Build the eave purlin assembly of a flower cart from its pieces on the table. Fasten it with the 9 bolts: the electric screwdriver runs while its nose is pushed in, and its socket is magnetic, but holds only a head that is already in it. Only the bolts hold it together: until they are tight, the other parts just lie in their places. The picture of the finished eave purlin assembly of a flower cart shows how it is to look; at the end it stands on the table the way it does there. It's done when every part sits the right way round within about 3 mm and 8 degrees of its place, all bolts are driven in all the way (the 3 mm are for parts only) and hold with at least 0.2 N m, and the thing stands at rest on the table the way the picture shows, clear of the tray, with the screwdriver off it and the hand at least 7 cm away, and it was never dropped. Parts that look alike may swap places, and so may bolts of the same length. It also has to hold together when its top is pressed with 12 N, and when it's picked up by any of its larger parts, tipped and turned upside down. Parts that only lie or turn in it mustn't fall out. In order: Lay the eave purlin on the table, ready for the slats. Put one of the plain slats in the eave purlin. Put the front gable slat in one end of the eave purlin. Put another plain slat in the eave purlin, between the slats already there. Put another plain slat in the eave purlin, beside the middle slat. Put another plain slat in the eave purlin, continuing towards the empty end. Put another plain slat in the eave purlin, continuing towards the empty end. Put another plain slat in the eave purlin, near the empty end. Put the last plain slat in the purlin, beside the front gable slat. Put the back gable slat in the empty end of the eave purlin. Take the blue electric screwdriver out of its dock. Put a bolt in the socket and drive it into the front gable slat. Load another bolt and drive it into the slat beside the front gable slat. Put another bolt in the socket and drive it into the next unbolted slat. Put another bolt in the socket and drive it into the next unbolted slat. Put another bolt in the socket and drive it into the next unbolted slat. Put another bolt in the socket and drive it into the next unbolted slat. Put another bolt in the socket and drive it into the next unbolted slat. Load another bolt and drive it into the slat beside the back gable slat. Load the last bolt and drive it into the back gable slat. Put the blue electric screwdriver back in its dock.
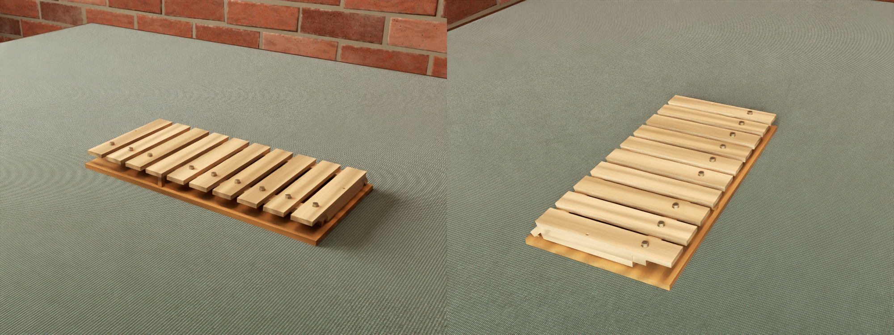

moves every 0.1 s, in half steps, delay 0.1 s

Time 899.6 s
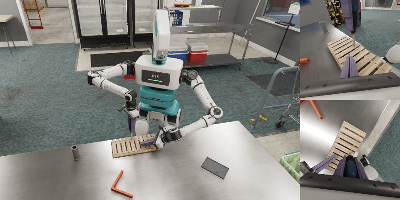C533 R474723505500600499445500583031e410649545 L491745491421557524529499596002e610690508

R500488498
R500480498
R500466496
R500462486 L502506500
R497460471 L504500500
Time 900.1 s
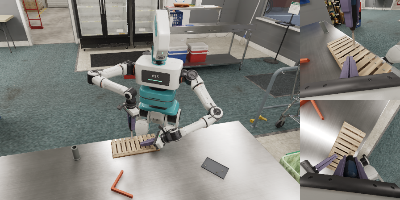C533 R474719504500600499445501583031e410647545 L491745491421557525529499596002e610690508

R498454453 L508490499
R498450437 L513476496
R497450423 L507462489500500502500
R496454415 L500456480503500508500
R497460411 L484460468506500517500
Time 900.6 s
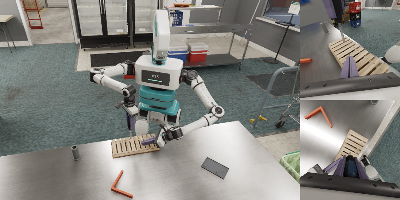C533 R473707490500600500445500583031e417642541 L493741490422557524529499596002e612687507

R497470411 L466472451507500523500
R498482421 L449484437508500529500
R498494437 L441498426510500535500
R497502459 L442508430510498535500
R497510477 L449512441508496529500
